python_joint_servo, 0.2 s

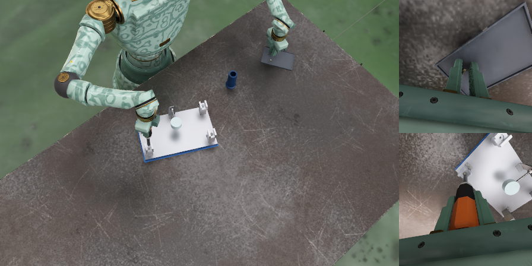R joints 100 62 -80 99 135 -125 48, 500 -354 241, 0 -1 -100, -54 84 0, 30. L joints 39 60 -40 98 -149 105 68, 456 402 16, 0 -1 -100, 97 -25 0, 13. Torso joints 274. Base. Camera 1129 -754 1795, -29 31 -90, 65 76 6
right.servo_j([1.754, 1.077, -1.394, 1.726, 2.365, -2.179, 0.843])
right.gripper.move(0.030)
left.servo_j([0.680, 1.051, -0.691, 1.703, -2.607, 1.834, 1.179])
left.gripper.move(0.013)
torso.move(0.274)
base.move(0.000, 0.000, 0.000)

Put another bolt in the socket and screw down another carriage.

right.servo_j([1.754, 1.078, -1.392, 1.728, 2.365, -2.178, 0.843])
right.gripper.move(0.000)
left.servo_j([0.684, 1.058, -0.690, 1.715, -2.605, 1.843, 1.181])
